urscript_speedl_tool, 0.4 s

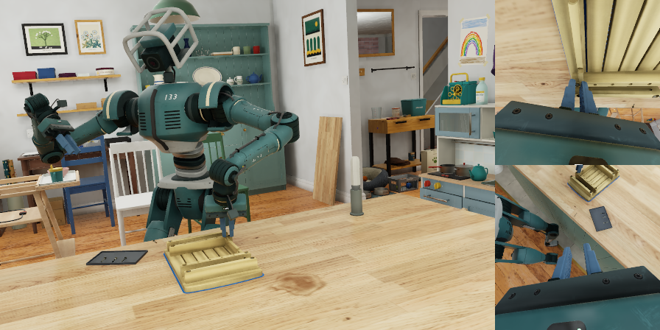R -588 144 1444, 59 77 -25, -23 -15 -96, 24. L -87 390 1220, -4 91 41, -100 -3 -4, 10. Base. Camera 447, -1 16 99, 100 8 0

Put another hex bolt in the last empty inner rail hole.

speedl(in_tool([0.000, 0.000, 0.000, 0.00, 0.00, 0.00]), a=5) # right
rq_move(200) # right
speedl(in_tool([-0.033, 0.018, -0.066, -0.03, 0.10, 0.04]), a=5) # left
rq_move(232) # left
set_base([0.000, 0.000, 0.000])
